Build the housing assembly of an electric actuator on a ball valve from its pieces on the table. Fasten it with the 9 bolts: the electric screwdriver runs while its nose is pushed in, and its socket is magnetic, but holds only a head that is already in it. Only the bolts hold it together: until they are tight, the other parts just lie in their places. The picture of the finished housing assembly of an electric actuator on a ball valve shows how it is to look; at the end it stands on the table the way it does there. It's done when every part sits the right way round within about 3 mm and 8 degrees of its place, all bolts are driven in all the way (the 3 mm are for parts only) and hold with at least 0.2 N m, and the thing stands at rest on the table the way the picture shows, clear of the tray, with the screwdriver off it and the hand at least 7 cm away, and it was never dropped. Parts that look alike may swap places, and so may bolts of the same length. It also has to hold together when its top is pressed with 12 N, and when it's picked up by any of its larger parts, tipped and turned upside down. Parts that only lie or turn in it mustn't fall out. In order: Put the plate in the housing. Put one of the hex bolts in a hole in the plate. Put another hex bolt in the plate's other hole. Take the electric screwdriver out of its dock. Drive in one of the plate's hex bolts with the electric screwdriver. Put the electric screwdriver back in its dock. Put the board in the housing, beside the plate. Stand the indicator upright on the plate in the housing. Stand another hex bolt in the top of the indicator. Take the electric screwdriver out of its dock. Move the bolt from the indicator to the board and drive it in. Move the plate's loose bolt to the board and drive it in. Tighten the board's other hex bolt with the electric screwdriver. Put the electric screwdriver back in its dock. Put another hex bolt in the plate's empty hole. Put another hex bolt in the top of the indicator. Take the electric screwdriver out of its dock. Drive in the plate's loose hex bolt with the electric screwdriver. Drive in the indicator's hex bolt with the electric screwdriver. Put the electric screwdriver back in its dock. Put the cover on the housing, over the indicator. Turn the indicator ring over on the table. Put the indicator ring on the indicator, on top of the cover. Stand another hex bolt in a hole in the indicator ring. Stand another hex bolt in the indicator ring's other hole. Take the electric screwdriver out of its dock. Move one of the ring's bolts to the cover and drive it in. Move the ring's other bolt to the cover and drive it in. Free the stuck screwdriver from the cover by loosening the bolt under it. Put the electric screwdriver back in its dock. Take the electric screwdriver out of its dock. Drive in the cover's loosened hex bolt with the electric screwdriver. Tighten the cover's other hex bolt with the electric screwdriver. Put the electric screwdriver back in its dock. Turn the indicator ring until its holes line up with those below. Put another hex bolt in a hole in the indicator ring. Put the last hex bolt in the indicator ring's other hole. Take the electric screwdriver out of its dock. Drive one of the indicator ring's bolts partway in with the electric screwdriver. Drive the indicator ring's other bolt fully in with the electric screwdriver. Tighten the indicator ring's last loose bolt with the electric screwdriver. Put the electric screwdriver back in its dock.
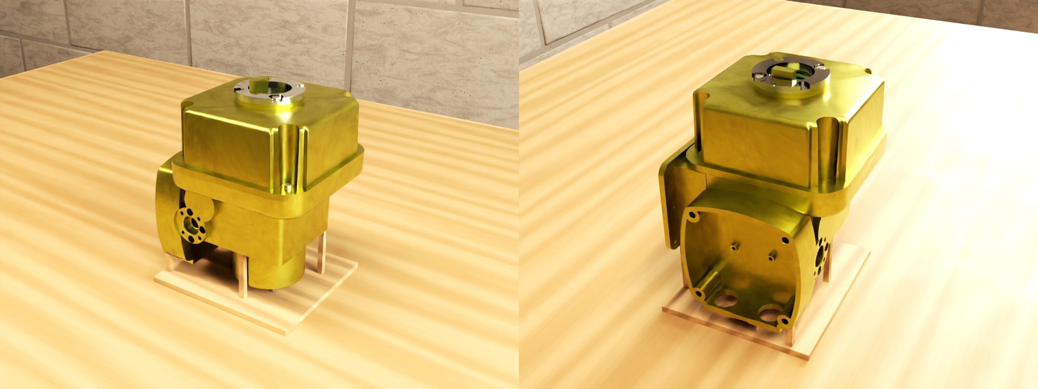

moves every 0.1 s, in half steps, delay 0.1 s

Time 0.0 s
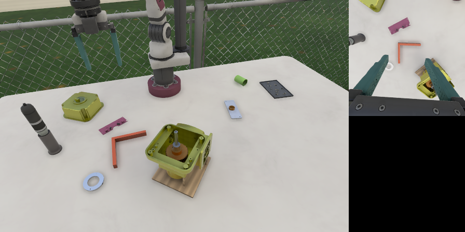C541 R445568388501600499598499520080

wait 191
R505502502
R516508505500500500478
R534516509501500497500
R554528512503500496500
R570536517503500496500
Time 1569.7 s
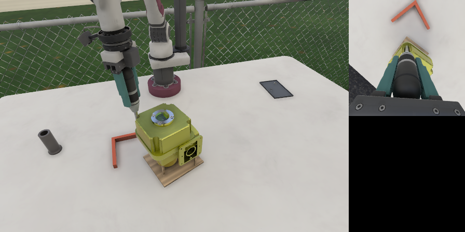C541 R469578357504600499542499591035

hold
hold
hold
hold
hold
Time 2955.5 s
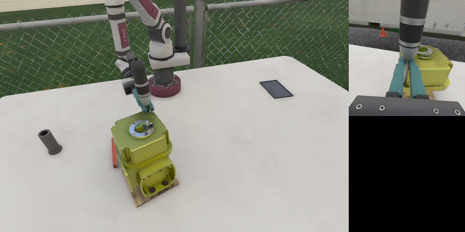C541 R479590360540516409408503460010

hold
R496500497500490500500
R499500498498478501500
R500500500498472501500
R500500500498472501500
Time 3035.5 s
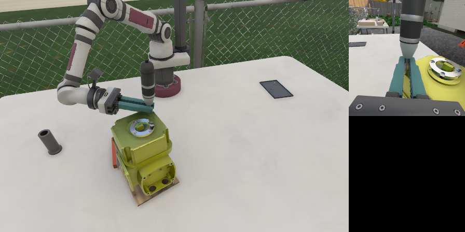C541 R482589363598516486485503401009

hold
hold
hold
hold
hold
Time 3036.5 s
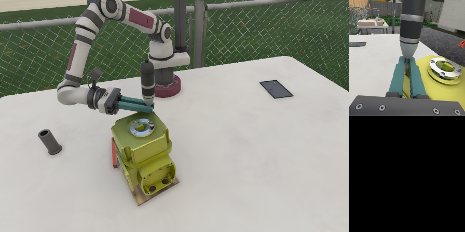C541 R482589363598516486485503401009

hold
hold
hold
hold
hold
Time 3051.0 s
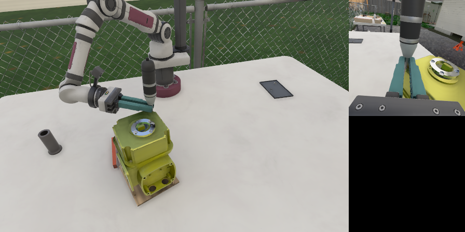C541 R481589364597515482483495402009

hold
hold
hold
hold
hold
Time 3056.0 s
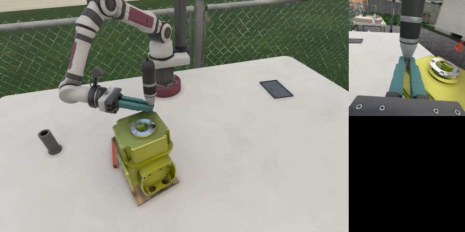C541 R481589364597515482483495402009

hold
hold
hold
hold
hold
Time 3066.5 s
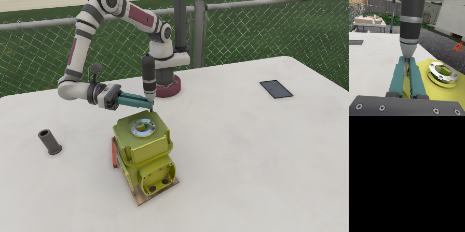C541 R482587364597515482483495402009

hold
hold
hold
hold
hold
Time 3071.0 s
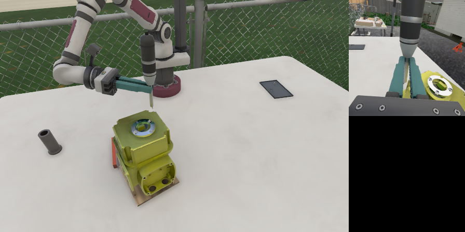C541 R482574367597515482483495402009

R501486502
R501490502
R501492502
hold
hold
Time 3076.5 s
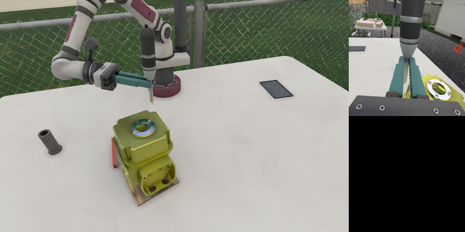C541 R483571367597515483483495402009

hold
hold
hold
hold
hold
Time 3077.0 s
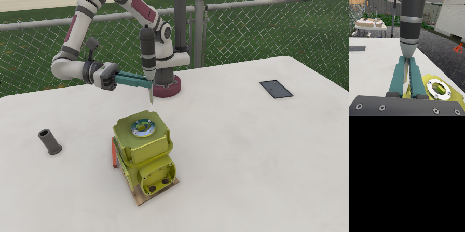C541 R483571367597515483483495402009

hold
hold
hold
hold
hold
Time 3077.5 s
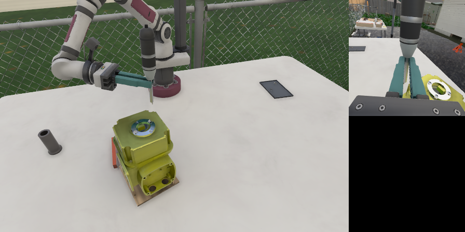C541 R483571367597515483483495402009

hold
hold
hold
hold
hold
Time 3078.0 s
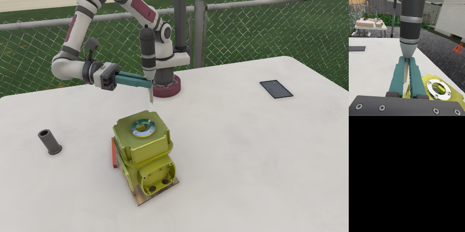C541 R483571367597515483483495402009

hold
hold
hold
hold
hold
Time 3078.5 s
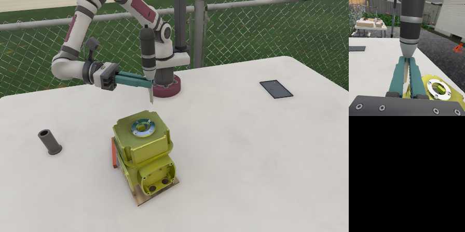C541 R483571367597515483483495402009

hold
hold
hold
hold
hold
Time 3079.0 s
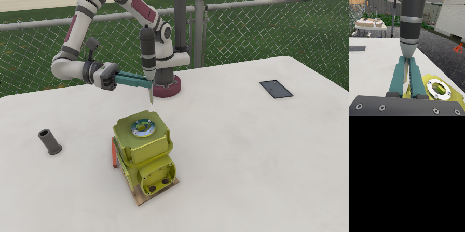C541 R483571367597515483483495402009

hold
hold
hold
hold
hold
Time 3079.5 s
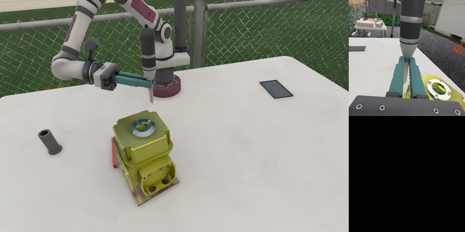C541 R483571367597515483483495402009

hold
hold
hold
hold
hold
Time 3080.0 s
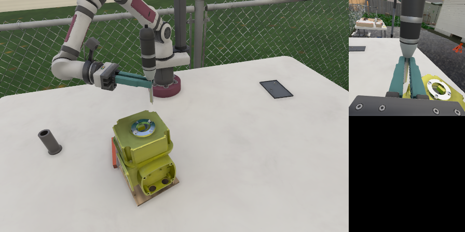C541 R483571367597515483483495402009

hold
hold
hold
hold
hold
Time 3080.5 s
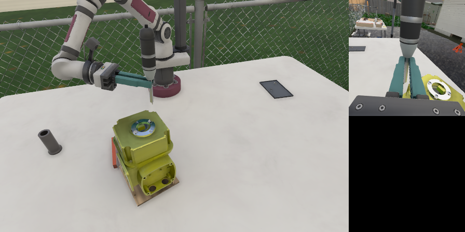C541 R483571367597515483483495402009

hold
hold
hold
hold
hold
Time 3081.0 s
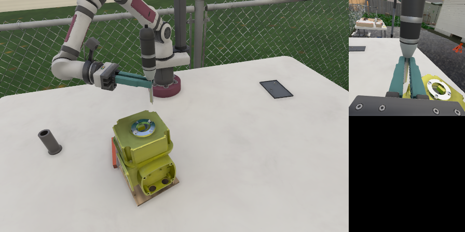C541 R483571367597515483483495402009

hold
hold
hold
hold
hold
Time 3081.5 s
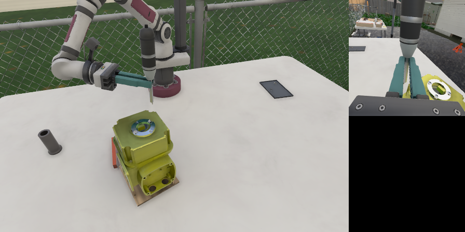C541 R483571367597515483483495402009

hold
hold
hold
hold
hold
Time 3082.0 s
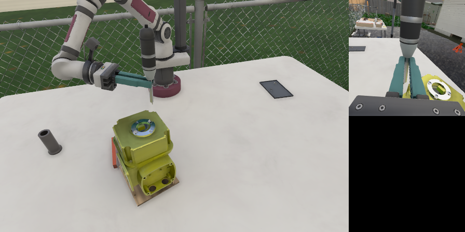C541 R483571367597515483483495402009

hold
hold
R503498501
hold
R507496501
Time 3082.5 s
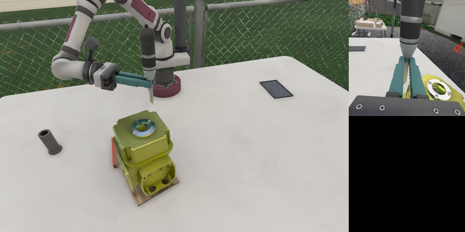C541 R483571367597515483483495402009

R511494503
R516490505
R521490505
R529490507
R537492510499498498500
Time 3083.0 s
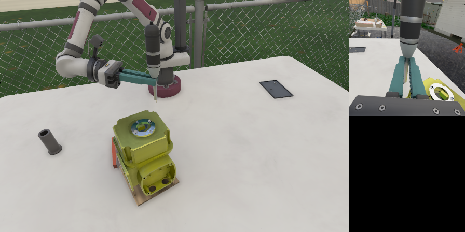C541 R487569368597515482483495402009

R544496510501498497500
R549498510501498497500
R557498512
R562498514502498499500
R564500513
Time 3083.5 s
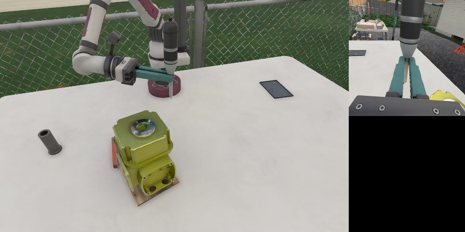C541 R500569371598515483484496401009

R564500513501496497500
R565498515
R564498518
R564500518501498497500
R564500518
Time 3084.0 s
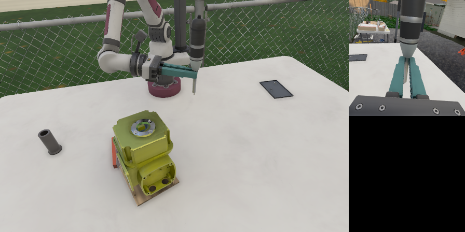C541 R518569375598514485485497401009

R565500515501498497500
R564500513501498497500
R562500514
R562500514501498497500
R563502516
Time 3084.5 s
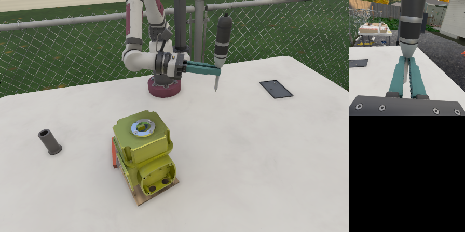C541 R535569379598513487487498401009

R563502516499496498500
R563500516
R562498514501498497500
R562500514
R561500512501498497500
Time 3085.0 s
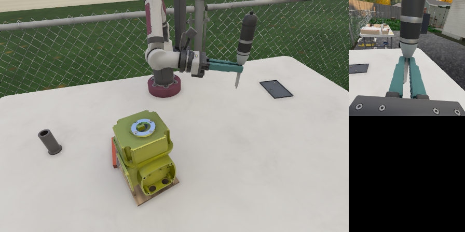C541 R551570383599512489489499401009

R562500514
R565500515501498497500
R563502516501498497500
R561502517
R557506521501498497500
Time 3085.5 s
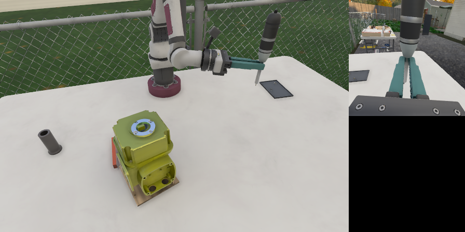C541 R568571387599511491491500400009

R554510528
R551514536499498498500
R549516540
R546518543500496500500
R544520544
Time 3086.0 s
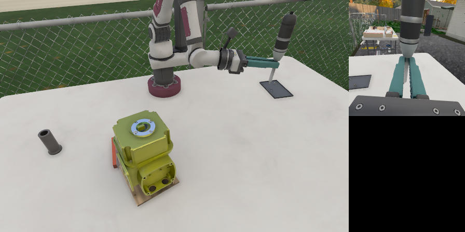C541 R582574395599510492492500400009

R545522546
R543524545499498498500
R541522546499496498500
R539520547
R542520548
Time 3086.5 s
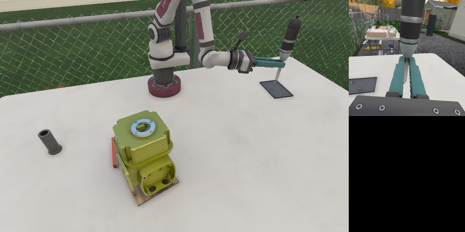C541 R593580407599510494494500400009

R542520548500498500500
R542520548500496500500
R540520549
R540520549
R539518547499498498500
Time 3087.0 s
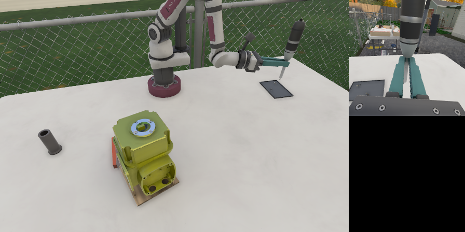C541 R604586420599511496496501400009

R541520546499496498500
R540520544
R541520546
R541520546500496500500
R542520548
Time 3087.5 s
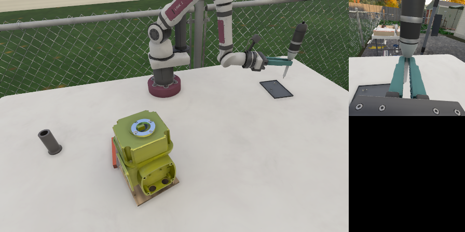C541 R615592432599510497497501400009

R542520548
R540520544501498497500
R538520541
R532522535500498500500
R527524529
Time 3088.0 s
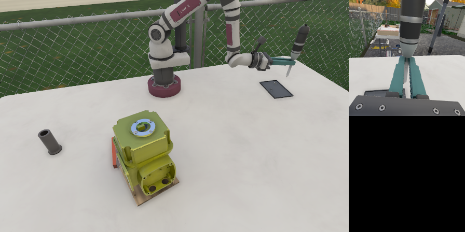C541 R625598443599510499499501400009

R519526519
R511530512499498498500
R506532506
R503534501
R500532500
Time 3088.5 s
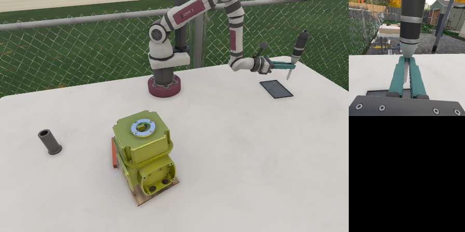C541 R629606447600510500500500400009

R498532501
R498530501
R498528501
R500524500
R501518502
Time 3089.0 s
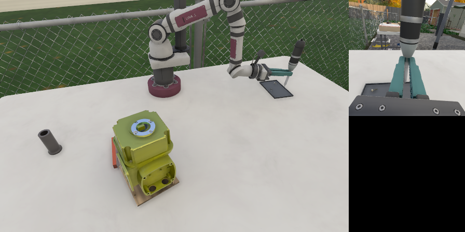C541 R629614447599510500500500400009

R500512500
R500506500
hold
R500500500
hold
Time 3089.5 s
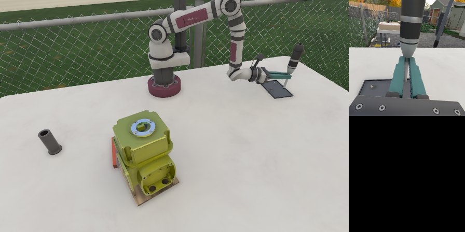C541 R629617447599510500500500400009

hold
hold
hold
hold
hold
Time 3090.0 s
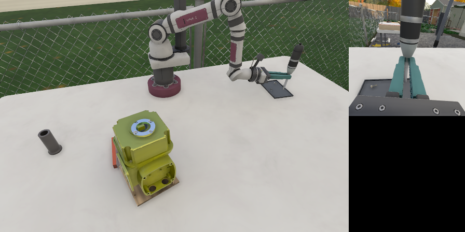C541 R629617447599510500500500400009

hold
hold
hold
hold
hold
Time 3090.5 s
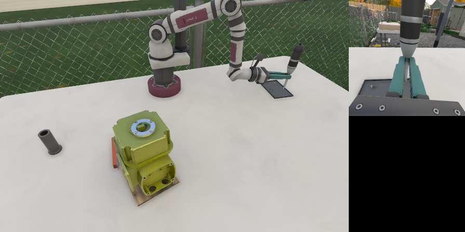C541 R629617447599510500500500400009

hold
hold
hold
hold
hold
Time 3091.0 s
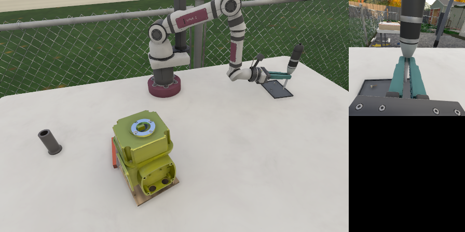C541 R629617447599510500500500400009

hold
hold
hold
hold
hold
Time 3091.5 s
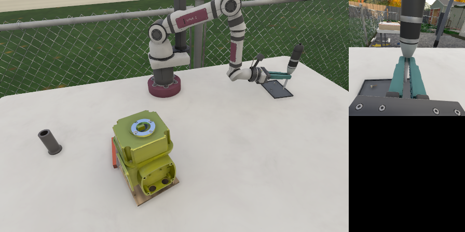C541 R629617447599510500500500400009

hold
hold
hold
hold
hold
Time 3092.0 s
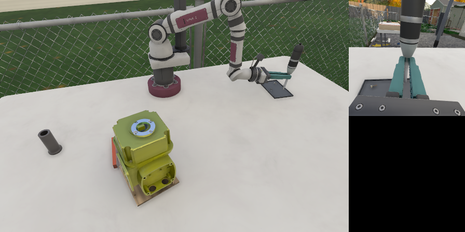C541 R629617447599510500500500400009

hold
hold
hold
hold
hold
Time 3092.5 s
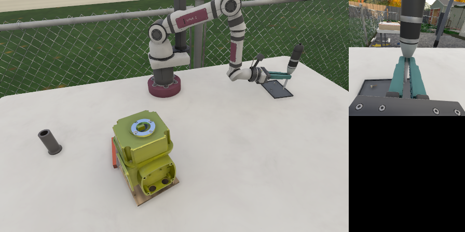C541 R629617447599510500500500400009

hold
hold
hold
hold
hold
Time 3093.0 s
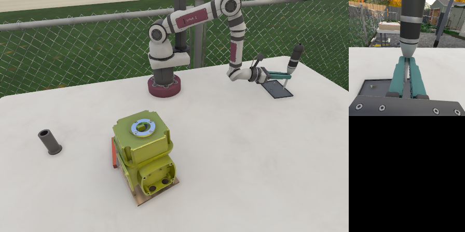C541 R629617447599510500500500400009

hold
hold
hold
hold
hold
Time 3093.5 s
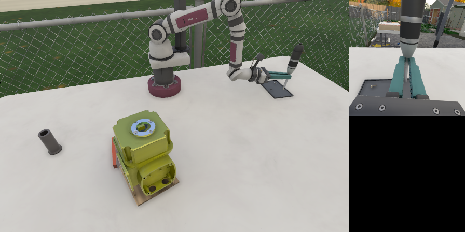C541 R629617447599510500500500400009

hold
hold
hold
hold
hold
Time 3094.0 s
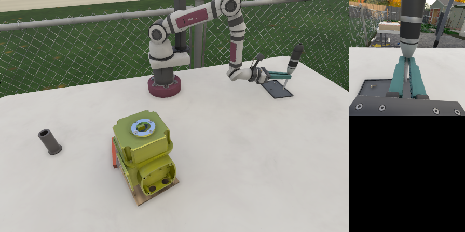C541 R629617447599510500500500400009

hold
hold
hold
hold
hold
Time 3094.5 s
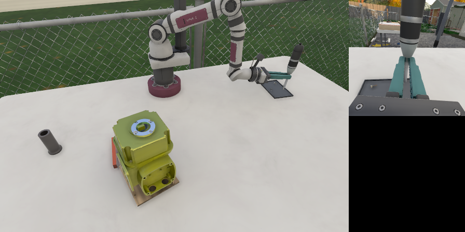C541 R629617447599510500500500400009

hold
hold
hold
hold
hold
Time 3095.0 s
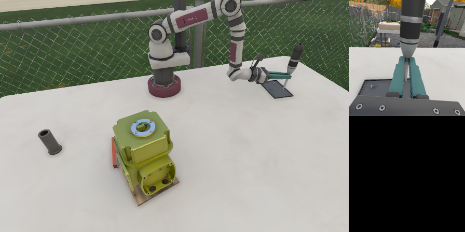C541 R629617447599510500500500400009

hold
hold
hold
hold
hold
